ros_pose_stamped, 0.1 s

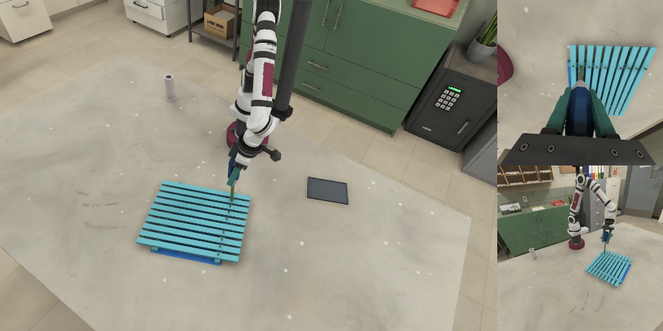R 295 123 152, 9 -24 -97, 94 34 0, 34. Camera 809 435 902, -59 -30 -75, -54 84 9
pose: {position: {x: 0.2950, y: 0.1227, z: 0.1516}, orientation: {x: 0.571, y: 0.811, z: -0.073, w: 0.104}}
gripper: {position: 0.0336}

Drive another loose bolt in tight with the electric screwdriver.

pose: {position: {x: 0.2950, y: 0.1226, z: 0.1496}, orientation: {x: 0.572, y: 0.811, z: -0.071, w: 0.105}}
gripper: {position: 0.0000}
